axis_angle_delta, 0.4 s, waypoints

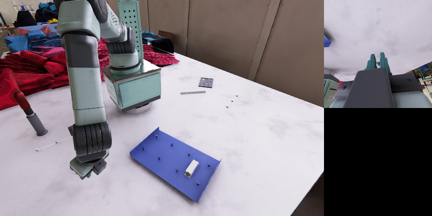R 378 -343 94, -39 -18 -90, 42 -91 0, 15. Camera 772 -308 553, -69 44 -58, 56 83 -3

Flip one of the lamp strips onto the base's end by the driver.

position: 2.3 1.0 -5.4; rotation: 0.41 -0.91 -0.01 26.1; gripper: 1.1
